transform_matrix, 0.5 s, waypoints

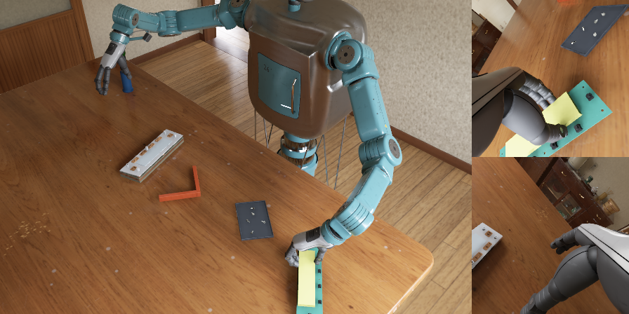R 570 -340 249, 0 0 -100, 97 23 0, 96, tips 15 -12 123, 21 106 124, 4 107 126. L 517 482 47, -7 2 -100, -68 73 6, 36, tips 14 -21 124, 21 -71 126, 4 -72 126. Base. Camera 1155 927 1044, -51 -57 -64, -75 67 -1
right matrix: -0.225 0.974 -0.003 0.570 0.974 0.225 0.000 -0.340 0.001 -0.003 -1.000 0.249; gripper: 0.096; thumb: 0.015 -0.012 0.123; index: 0.021 0.106 0.124; middle: 0.004 0.107 0.126
left matrix: -0.727 -0.684 -0.068 0.517 -0.686 0.727 0.025 0.482 0.032 0.065 -0.997 0.047; gripper: 0.036; thumb: 0.014 -0.021 0.124; index: 0.021 -0.071 0.126; middle: 0.004 -0.072 0.126
base: 0.000 0.000 0.000

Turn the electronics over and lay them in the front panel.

right matrix: -0.223 0.975 -0.004 0.568 0.975 0.223 0.001 -0.340 0.002 -0.004 -1.000 0.250
left matrix: -0.727 -0.684 -0.067 0.517 -0.686 0.727 0.026 0.480 0.031 0.065 -0.997 0.075; gripper: 0.021; thumb: 0.018 -0.054 0.114; index: 0.021 -0.050 0.119; middle: 0.005 -0.060 0.122
base: 0.000 0.001 0.000
